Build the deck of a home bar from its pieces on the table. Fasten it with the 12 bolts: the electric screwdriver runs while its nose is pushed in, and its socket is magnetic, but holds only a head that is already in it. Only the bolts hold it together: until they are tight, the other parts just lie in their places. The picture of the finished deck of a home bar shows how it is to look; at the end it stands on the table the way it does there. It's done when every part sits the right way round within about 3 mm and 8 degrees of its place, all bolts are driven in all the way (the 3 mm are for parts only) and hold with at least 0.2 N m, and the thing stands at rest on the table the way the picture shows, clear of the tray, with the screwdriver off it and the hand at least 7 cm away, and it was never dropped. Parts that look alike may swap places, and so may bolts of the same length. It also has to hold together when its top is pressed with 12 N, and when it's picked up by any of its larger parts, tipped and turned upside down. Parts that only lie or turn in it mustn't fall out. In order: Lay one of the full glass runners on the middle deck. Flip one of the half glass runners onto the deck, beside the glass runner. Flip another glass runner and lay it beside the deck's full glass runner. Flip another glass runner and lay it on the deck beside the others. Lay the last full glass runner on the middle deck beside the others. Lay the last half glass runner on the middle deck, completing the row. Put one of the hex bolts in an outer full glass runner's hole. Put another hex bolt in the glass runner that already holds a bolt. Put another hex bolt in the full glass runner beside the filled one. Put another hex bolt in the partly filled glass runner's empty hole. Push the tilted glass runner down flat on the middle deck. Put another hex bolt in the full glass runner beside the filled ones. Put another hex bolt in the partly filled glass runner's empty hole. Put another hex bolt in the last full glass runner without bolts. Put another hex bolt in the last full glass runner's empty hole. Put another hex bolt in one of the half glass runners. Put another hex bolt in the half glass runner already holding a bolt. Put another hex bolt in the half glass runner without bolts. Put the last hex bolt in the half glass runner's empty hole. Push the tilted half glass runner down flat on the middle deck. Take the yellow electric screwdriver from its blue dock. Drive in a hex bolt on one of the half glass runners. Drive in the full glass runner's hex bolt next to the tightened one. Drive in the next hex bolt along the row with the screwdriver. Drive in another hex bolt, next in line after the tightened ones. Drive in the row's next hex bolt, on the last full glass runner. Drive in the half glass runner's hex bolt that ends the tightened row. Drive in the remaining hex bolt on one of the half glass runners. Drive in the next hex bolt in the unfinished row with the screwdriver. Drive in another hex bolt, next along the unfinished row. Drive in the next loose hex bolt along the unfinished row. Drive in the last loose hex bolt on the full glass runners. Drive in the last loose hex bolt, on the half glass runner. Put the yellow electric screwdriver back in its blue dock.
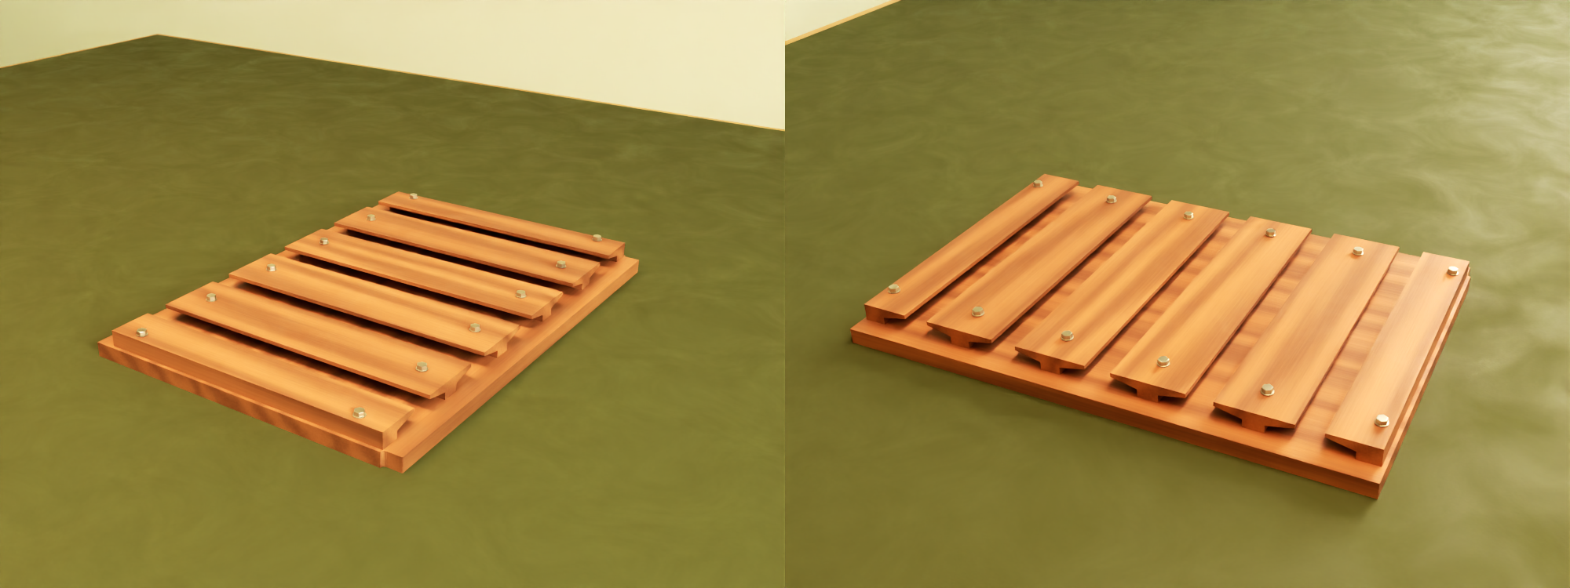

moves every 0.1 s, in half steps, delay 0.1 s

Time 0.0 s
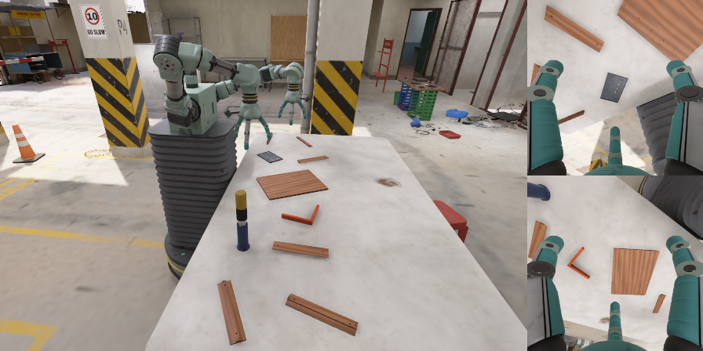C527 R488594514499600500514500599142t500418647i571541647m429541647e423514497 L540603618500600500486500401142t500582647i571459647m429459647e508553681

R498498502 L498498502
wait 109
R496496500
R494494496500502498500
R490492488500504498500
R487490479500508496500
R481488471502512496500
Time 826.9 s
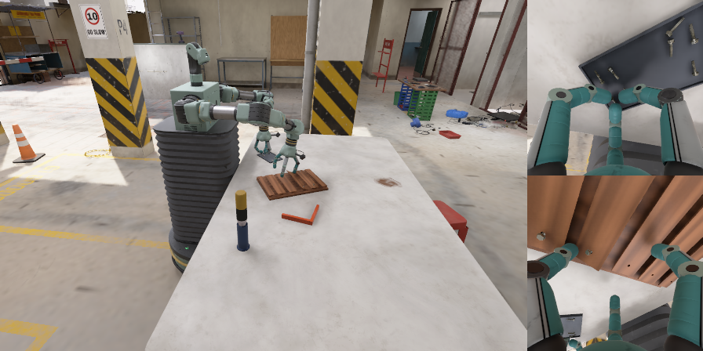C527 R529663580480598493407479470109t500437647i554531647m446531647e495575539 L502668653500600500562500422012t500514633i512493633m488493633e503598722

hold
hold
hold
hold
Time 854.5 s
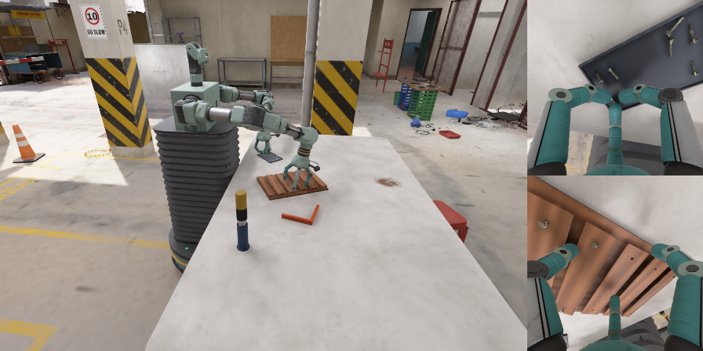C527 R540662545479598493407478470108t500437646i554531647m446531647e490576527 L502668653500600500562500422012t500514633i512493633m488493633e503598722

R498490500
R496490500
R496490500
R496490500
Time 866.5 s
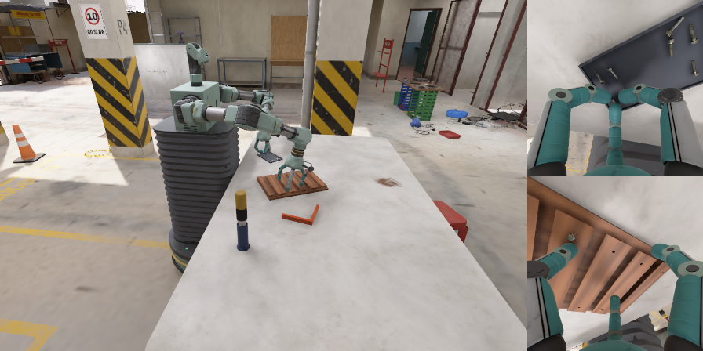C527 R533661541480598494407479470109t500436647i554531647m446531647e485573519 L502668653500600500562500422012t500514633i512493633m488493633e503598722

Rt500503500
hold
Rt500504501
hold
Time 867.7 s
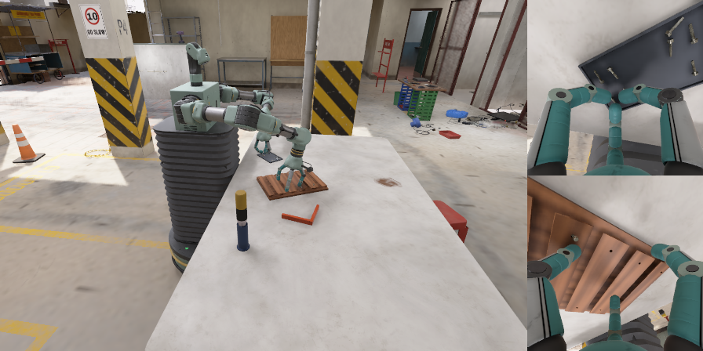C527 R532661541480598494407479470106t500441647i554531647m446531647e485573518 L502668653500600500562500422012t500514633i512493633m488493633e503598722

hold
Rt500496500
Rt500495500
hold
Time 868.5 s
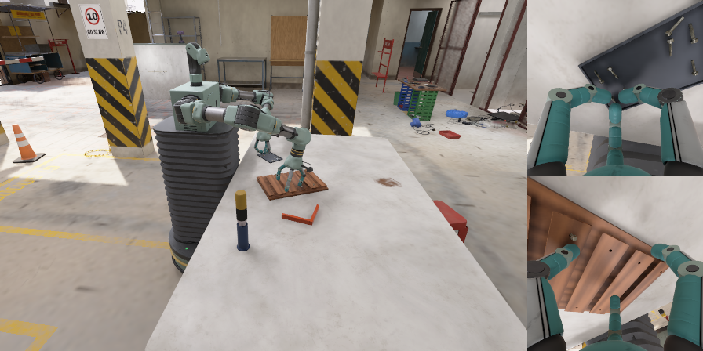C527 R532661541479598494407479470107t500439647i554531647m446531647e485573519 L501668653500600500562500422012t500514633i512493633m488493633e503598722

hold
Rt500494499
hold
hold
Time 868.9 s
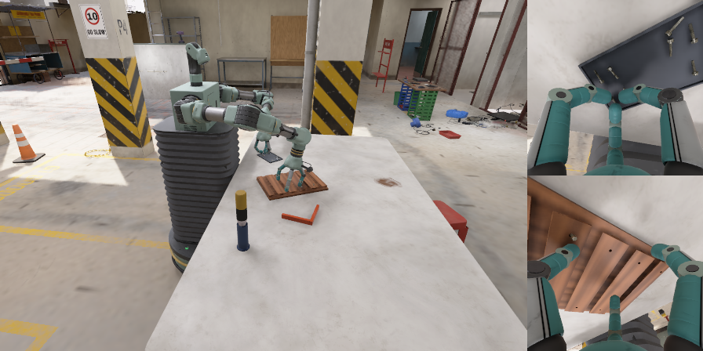C527 R531661541479598494407479470108t500439647i554531647m446531647e485573519 L501668653500600500562500422012t500514633i512493633m488493633e503598722

Rt500494499
hold
Rt500494500
hold
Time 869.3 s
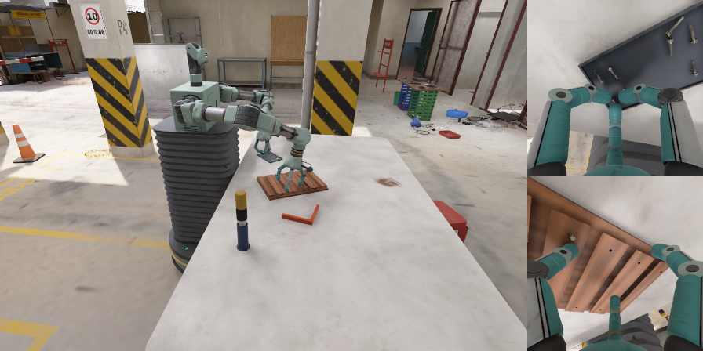C527 R532661541480598494407479470109t500437646i554531647m446531647e485573519 L501668653500600500562500422012t500514633i512493633m488493633e503598722

Rt500496500
Rt500498500
hold
Rt500500501
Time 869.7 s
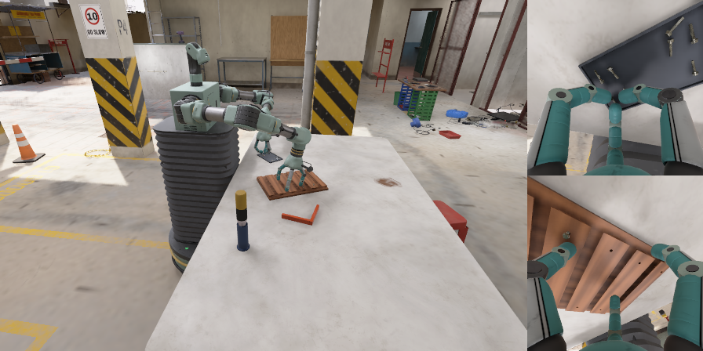C527 R532661541480598494407479470110t500434646i554531647m446531647e485573518 L502668653500600500562500422012t500514633i512493633m488493633e503598722

hold
Rt500501500
Rt500501500
Rt500502500
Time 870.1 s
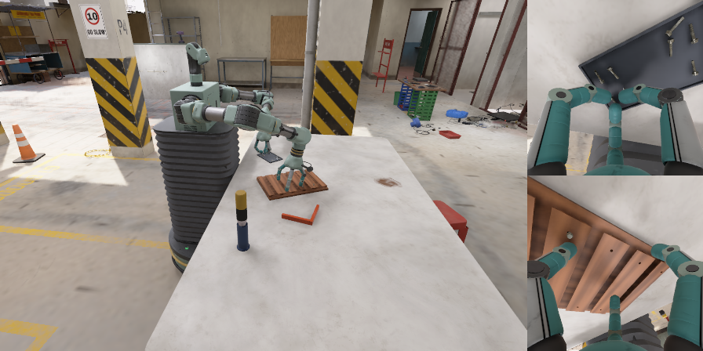C527 R532661541480598494407479470110t500435647i554531647m446531647e485573518 L502668653500600500562500422012t500514633i512493633m488493633e503598722

hold
Rt500502500
Rt500502500
hold
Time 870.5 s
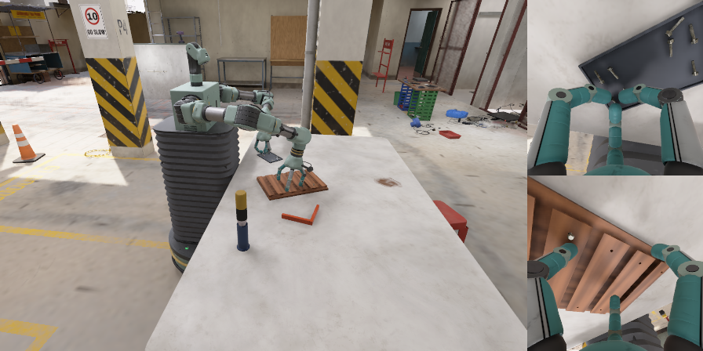C527 R532661541480598494407479470109t500437647i554531647m446531647e485573518 L502668653500600500562500422012t500514633i512493633m488493633e503598722

hold
hold
R498500502
R500500504t500498500
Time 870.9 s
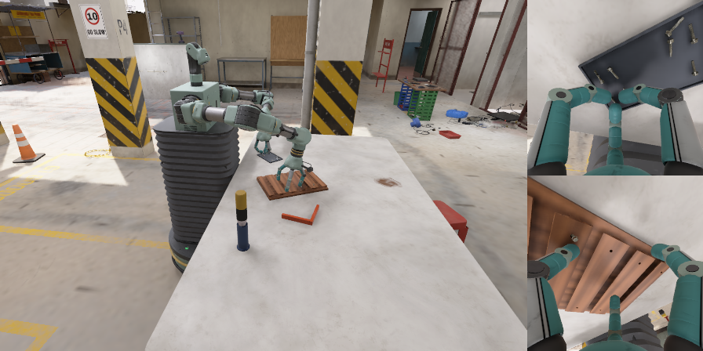C527 R532661541480598494407479470108t500439646i554531647m446531647e485573519 L502668653500600500562500422012t500514633i512493633m488493633e503598722

R502500506
R504500506
Rt500497500
R504500504t500496500
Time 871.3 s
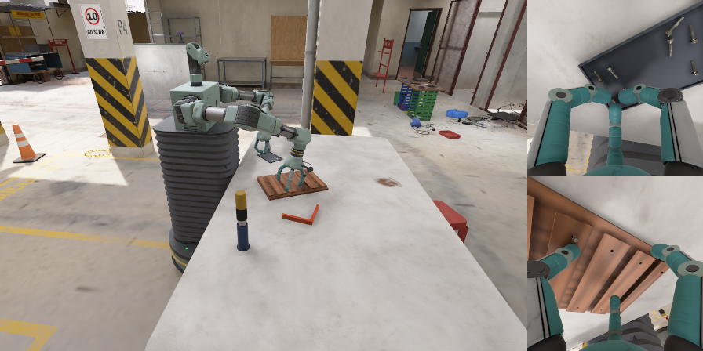C527 R532661541479598494407479470107t500440647i554531647m446531647e485574519 L501668653500600500562500422012t500514633i512493633m488493633e503598722

Rt500495500
Rt500494500
R498500502
Rt500497500
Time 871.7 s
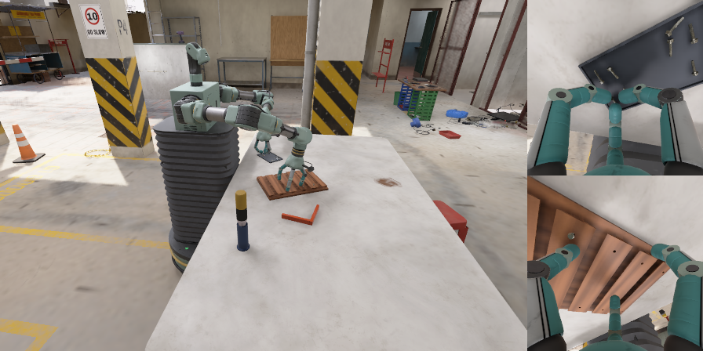C527 R533661542480598494407479470108t500438647i554531647m446531647e486574520 L502668653500600500562500422012t500514633i512493633m488493633e503598722

hold
hold
hold
hold
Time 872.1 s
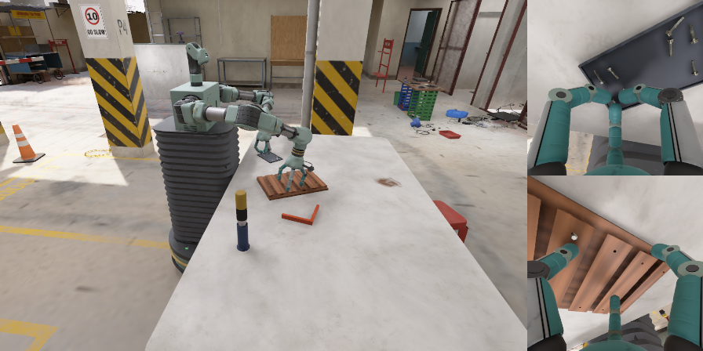C527 R533661542480598494407479470108t500437647i554531647m446531647e486574520 L502668653500600500562500422012t500514633i512493633m488493633e503598722

hold
hold
hold
hold
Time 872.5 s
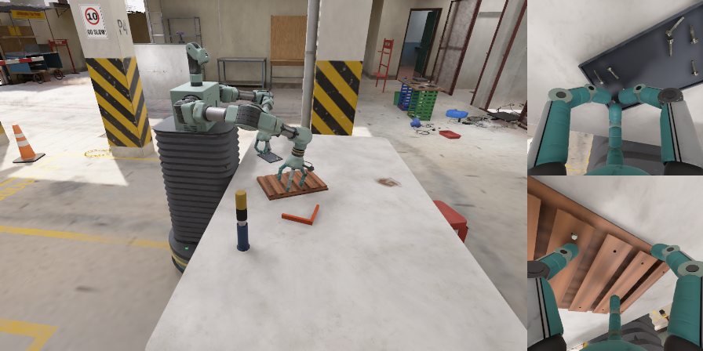C527 R533661542480598494407479470108t500437647i554531647m446531647e486574520 L502668653500600500562500422012t500514633i512493633m488493633e503598722

hold
R496500502
R496498502
R496496500
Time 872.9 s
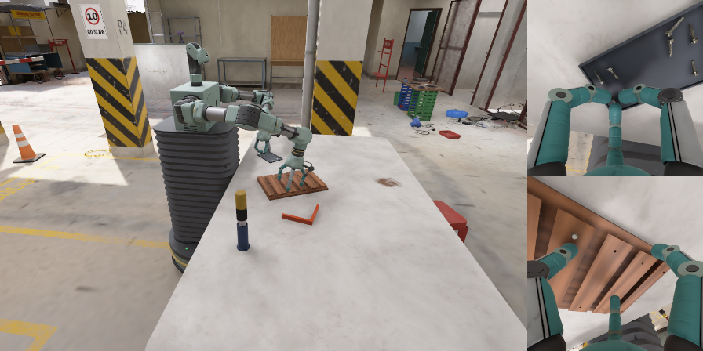C527 R533661542480598494407479470109t500437647i554531647m446531647e486574520 L502668653500600500562500422012t500514633i512493633m488493633e503598722

R496494500
R498492500t500499500
R498490500
R498488500t500501500
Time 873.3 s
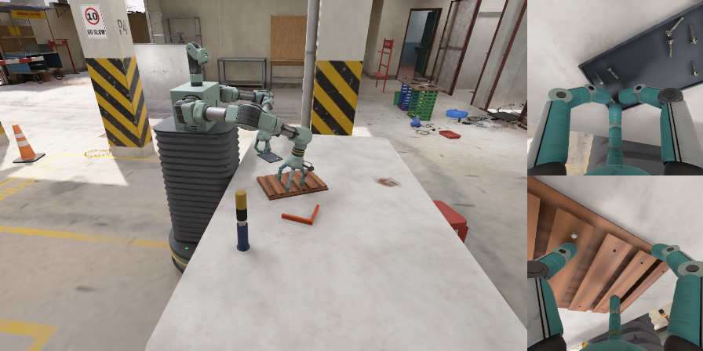C527 R533661542479598494407478470110t500435647i554531647m446531647e486573520 L502668653500600500562500422012t500514633i512493633m488493633e503598722

R498484502t500502500
R500482502
R500478506t500502500m501500500
R502478508500500498500
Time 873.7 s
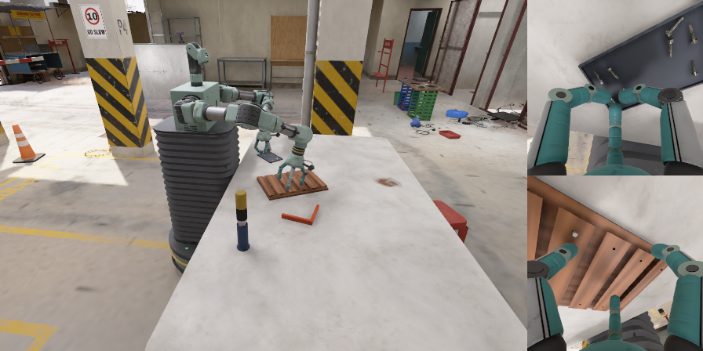C527 R533659542479598494407478470109t500437647i554531647m446531647e486572520 L502668653500600500562500422012t500514633i512493633m488493633e503598722

R505476518502500496500t500505500i496498500m505498500
R513476535502500490500
R518474551505500484500t500511500i490494500m510494500
R524476561507500480500t500509500m504497500
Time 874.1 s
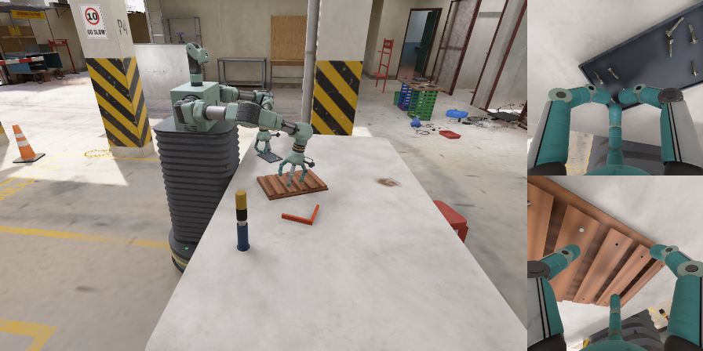C527 R534656544481598495407480470102t500441647i551530647m449530647e486570520 L502668653500600500562500422012t500514633i512493633m488493633e503598722

R525476567507500480500t500507500i490494500m510494500
R529478569507500480500t500505500i491495500m509495500
R528478565507500480500t500505500i490494500m510494500
R526478559507500482500t500508500i496497500m504498500
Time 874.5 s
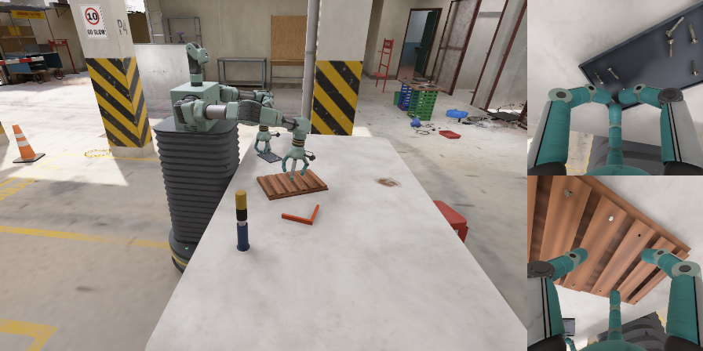C527 R538653554490599497405490469080t500450647i540523647m459524647e487569522 L502668653500600500562500422012t500514633i512493633m488493633e503598722

R518482545505500486500t500510500i496497500m504498500
Rt500505500i497498500m504498500
R503492514502500494500t500501500i499500500m501500500
Rt500508498i488494497m511494497
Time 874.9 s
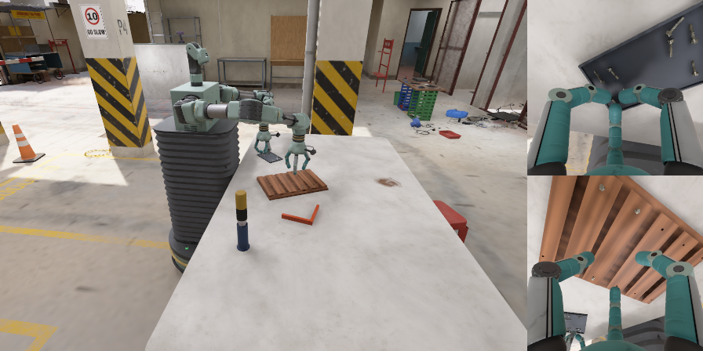C527 R542650561498600500405498469064t500460647i534519647m465520647e488568524 L502668653500600500562500422012t500514633i512493633m488493633e503598722

Rt500518495i478488492m521488493
Rt500522493i474485489m527484489
Rt500494502i509505503m493504503
Rm484509506
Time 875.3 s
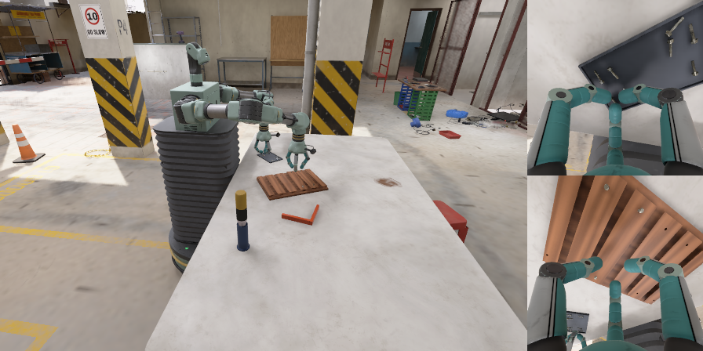C527 R543650562500600501405500469025t500476642i515509640m483510641e487568524 L502668653500600500562500422012t500514633i512493633m488493633e503598722

Ri519511506
hold
hold
hold
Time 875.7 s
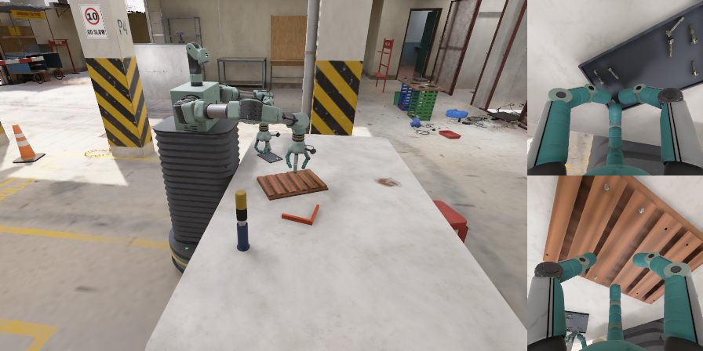C527 R543650562500600501405500469058t500462647i532519647m468518647e487568524 L502668653500600500562500422012t500514633i512493633m488493633e503598722

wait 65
R498498496t500497500i503501500m496502500
R498500488498500502500
R499502474498500506500t500493500i507504500m493504500
R500504458496500510500t500490500i509505500m491505500
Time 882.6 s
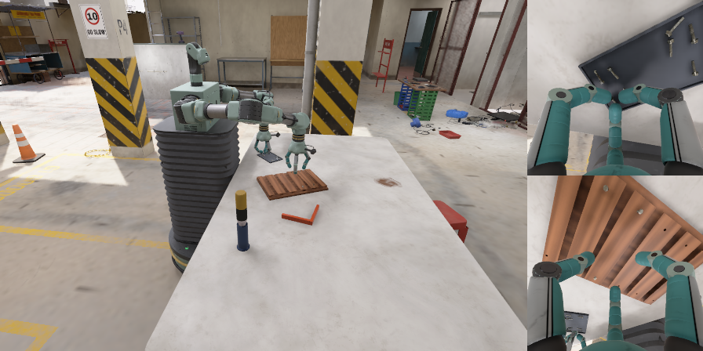C527 R543650561499600500405499469065t500459647i535520646m465520647e487568523 L502668653500600500562500422012t500514633i512493633m488493633e503598722

R502508440496500512500t500493500i506504500m494503500
R505510420495500516500t500488500i510506500m490506500
R508512406493500520500t500494500i505503500m495503500
R508516394493500522500t500488500i511506500m489506500
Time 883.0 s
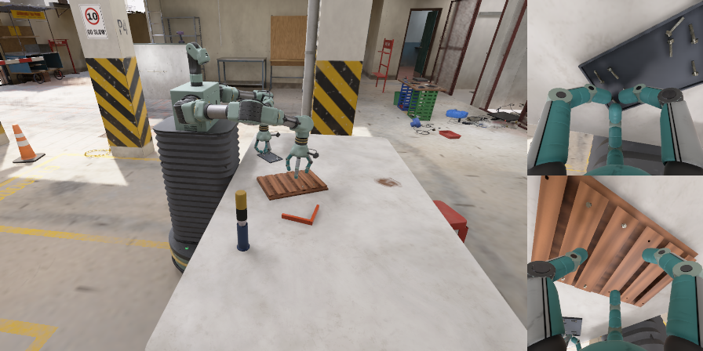C527 R543652552492600498405492469088t500447647i545526647m455526647e487569523 L502668653500600500562500422012t500514633i512493633m488493633e503598722

R508522396493500520500t500491500m491505500
R505530408493500518500i507504500
R503536428493500514500
R500540454
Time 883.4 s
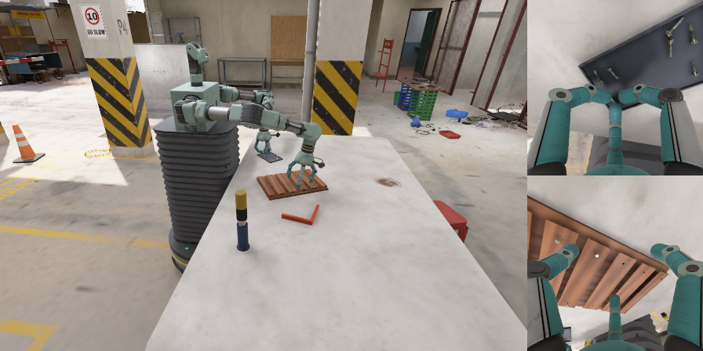C527 R545656537482598495407481470108t500437647i554531647m446531647e489573525 L502668653500600500562500422012t500514633i512493633m488493633e503598722

R499538476
R496532488
R496524496
R494516498
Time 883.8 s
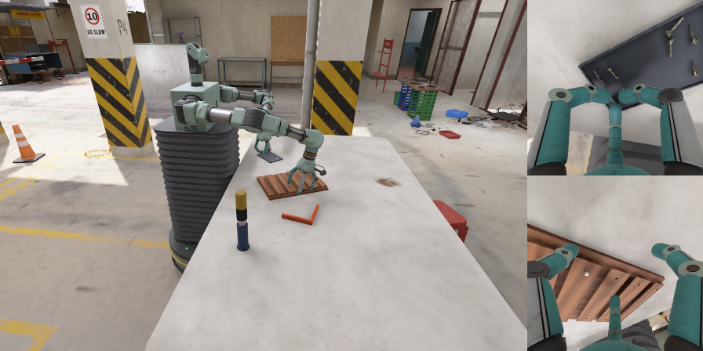C527 R545662532479598494407478470110t500437647i554531647m445531647e491579528 L502668653500600500562500422012t500514633i512493633m488493633e503598722

hold
hold
hold
hold
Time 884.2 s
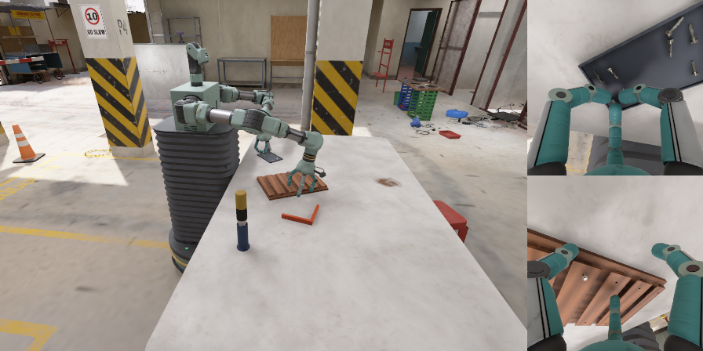C527 R544663532479598494407478470110t500437647i554531647m445531647e491580528 L502668653500600500562500422012t500514633i512493633m488493633e503598722

hold
hold
hold
Rt500500499
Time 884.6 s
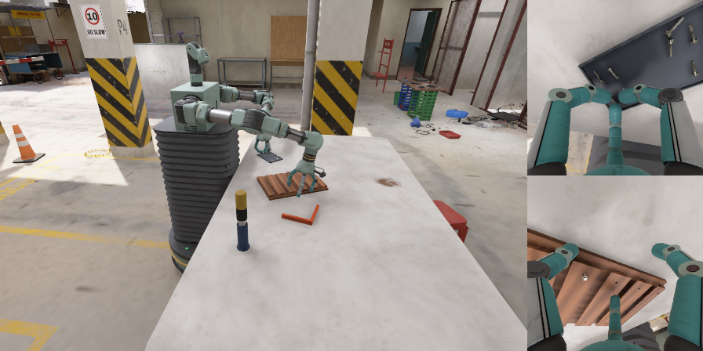C527 R544663532479598494407478470110t500437647i554531647m445531647e491580528 L502668653500600500562500422012t500514633i512493633m488493633e503598722

R496498504
R494498510
R491498516
R491498520t500500501
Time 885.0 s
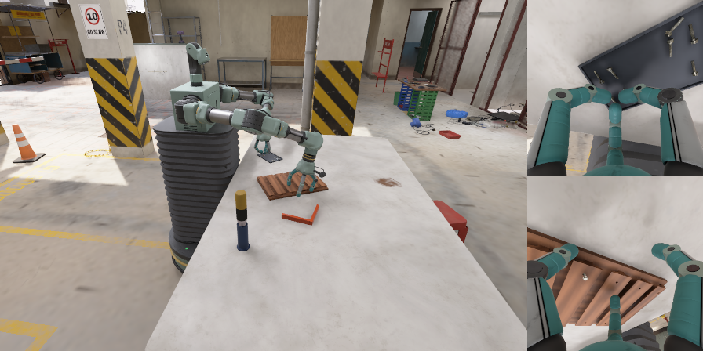C527 R544663533479598494407478470110t500437646i554531647m445531647e491580528 L502668653500600500562500422012t500514633i512493633m488493633e503598722

R489498522
R489498522
R487498526
R485498529
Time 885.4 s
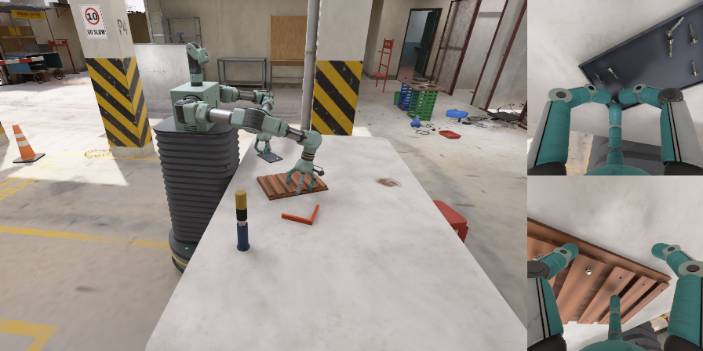C527 R543663536479598493407478470110t500437647i554531647m445531647e490579527 L502668653500600500562500422012t500514633i512493633m488493633e503598722

R483498533
R483498537
R482498539
R482498541
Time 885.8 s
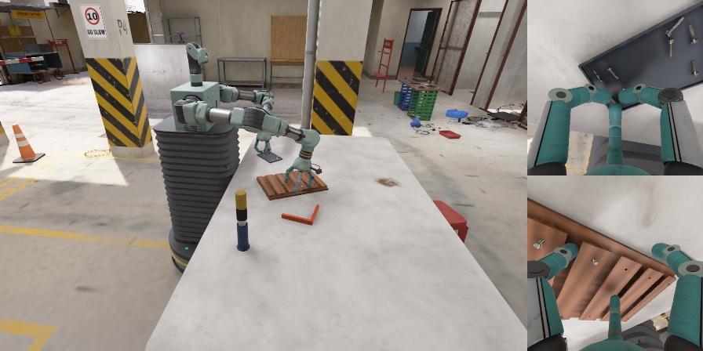C527 R541663541479598493407478470110t500437647i554531647m445531647e490578527 L502668653500600500562500422012t500514633i512493633m488493633e503598722

R480498543
R480498545
R480498545
R482498545
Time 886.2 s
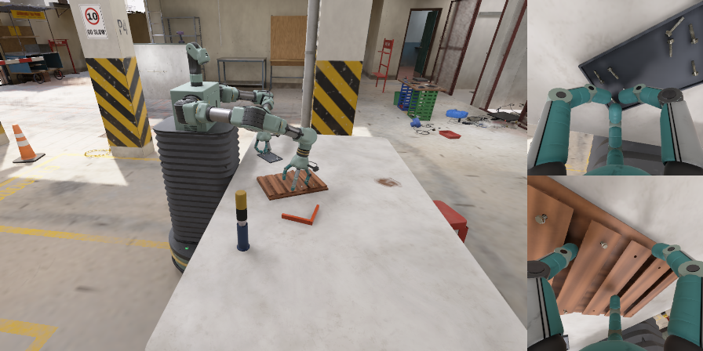C527 R539663547479598493407478470110t500437647i554531647m445531647e490577527 L502668653500600500562500422012t500514633i512493633m488493633e503598722

R482498543t500500499
R482498545
R482498545
R482496545
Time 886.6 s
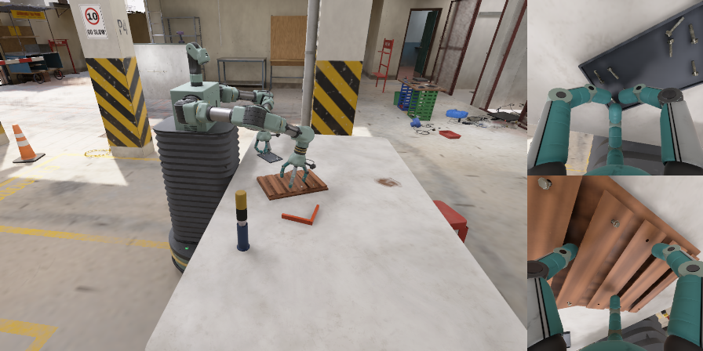C527 R537663554479598493407478470109t500437646i554531647m445531647e491576528 L502668653500600500562500422012t500514633i512493633m488493633e503598722

R482494545
R480494543t500500501
R480496543
R480496543
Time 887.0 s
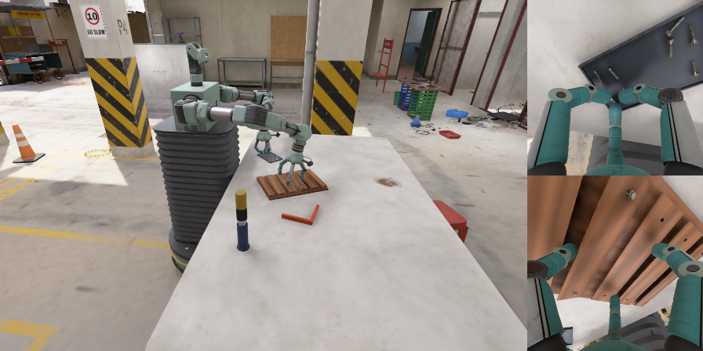C527 R534663561479598493407478470110t500437646i554531647m445531647e492576530 L502668653500600500562500422012t500514633i512493633m488493633e503598722

R480498543
R480498543
R480498543
R482498543
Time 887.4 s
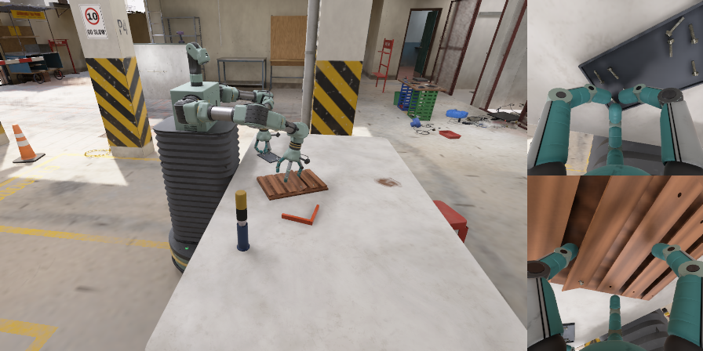C527 R532663567479598493407478470110t500437647i554531647m445531647e493575532 L502668653500600500562500422012t500514633i512493633m488493633e503598722

R482496543
R484496543
R484496543e511498528
R484498543
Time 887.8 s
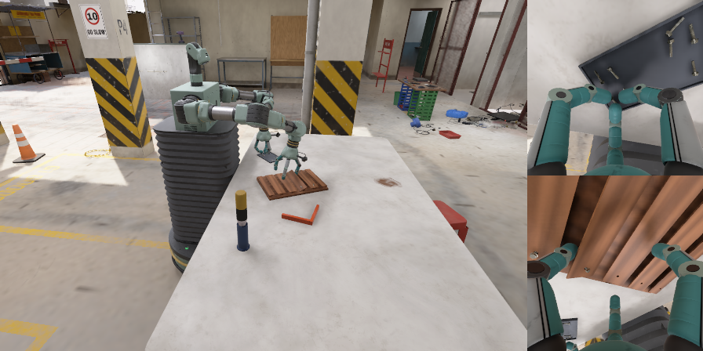C527 R530663574479598493407478470110t500437647i554531647m445531647e494575535 L502668653500600500562500422012t500514633i512493633m488493633e503598722

R484500543
R484498543
R484498543
R484496539
